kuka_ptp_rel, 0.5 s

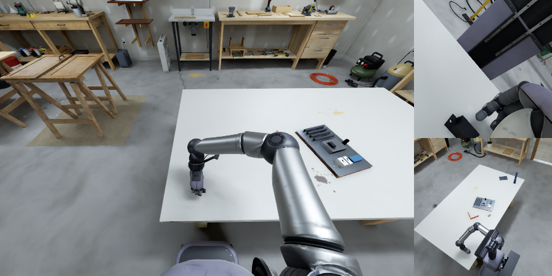R joints 92 12 60 84 -49 -77 -121, 364 30 787, 0 0 -100, -100 3 0, 22, tips 13 14 105, 13 60 105, 5 37 62, -8 34 55. Torso joints 741. Base. Head 0 50. Camera 129 -1 1410, 65 0 -76, 0 -100 0

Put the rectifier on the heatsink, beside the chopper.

PTP_REL {A1 -1.01, A2 -0.47, A3 -0.62, A4 -1.00, A5 -0.34, A6 0.61, A7 -0.67}
GRIP(16.0)
SET_thumb({thumb_x 0.1, thumb_y 4.7, thumb_z 0.4})
SET_index({index_x -0.2, index_y 3.8, index_z 1.0})
SET_middle({middle_x 0.1, middle_y 0.0, middle_z 0.0})
SET_ring({ring_x 0.0, ring_y 0.1, ring_z 0.4})
